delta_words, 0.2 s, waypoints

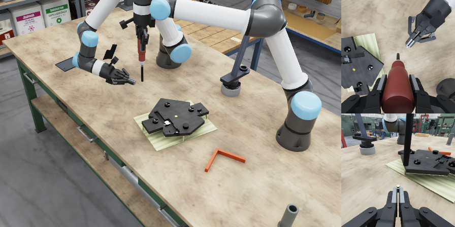R -156 966 1389, 93 23 -27, -28 -2 -96, 2. L -98 743 1356, -4 100 -1, -34 0 94, 36. Camera 1063, 3 64 77, 100 -4 0

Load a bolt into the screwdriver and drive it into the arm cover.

R right 28 up 1 near 19 tipnear 1 cw 2 tipright 6 close 2 L up 1 close 9
